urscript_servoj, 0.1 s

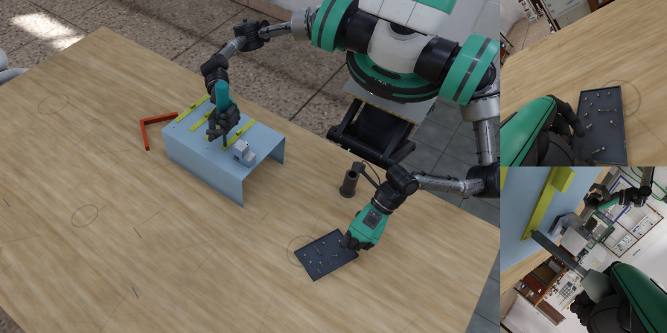R joints 42 64 -17 107 110 -36 -131, 638 -248 246, 98 16 -9, -17 97 -16, 0, tips 16 48 121, 24 47 124, 5 38 119, -9 39 74, -21 37 71. L joints 46 38 -31 112 35 -80 47, 576 149 45, 0 -22 -98, -100 -4 1, 2, tips 18 -35 106, 18 -59 107, 6 -43 74, -10 -40 66, -21 -39 59. Torso joints 155. Base. Camera 1146 260 1013, -50 -38 -78, -60 80 -1
servoj([0.7378, 1.1203, -0.2900, 1.8724, 1.9259, -0.6338, -2.2920]) # right
rq_move(255) # right
set_thumb([0.016, 0.048, 0.121]) # right
set_index([0.024, 0.047, 0.124]) # right
set_middle([0.005, 0.038, 0.119]) # right
set_ring([-0.009, 0.039, 0.074]) # right
set_little([-0.021, 0.037, 0.071]) # right
servoj([0.8043, 0.6688, -0.5496, 1.9530, 0.6174, -1.3916, 0.8162]) # left
rq_move(251) # left
set_thumb([0.018, -0.035, 0.106]) # left
set_index([0.018, -0.059, 0.107]) # left
set_middle([0.006, -0.043, 0.074]) # left
set_ring([-0.010, -0.040, 0.066]) # left
set_little([-0.021, -0.039, 0.059]) # left
set_torso([0.155])
set_base([0.000, 0.000, 0.0000])

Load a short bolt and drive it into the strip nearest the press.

servoj([0.7282, 1.1208, -0.2912, 1.8721, 1.9247, -0.6345, -2.2915]) # right
set_thumb([0.030, 0.077, 0.103]) # right
set_index([0.014, 0.022, 0.109]) # right
set_middle([0.004, 0.032, 0.114]) # right
set_ring([-0.010, 0.040, 0.066]) # right
set_little([-0.021, 0.039, 0.060]) # right
servoj([0.8056, 0.6676, -0.5504, 1.9513, 0.6178, -1.3931, 0.8159]) # left
rq_move(252) # left
set_little([-0.022, -0.039, 0.059]) # left
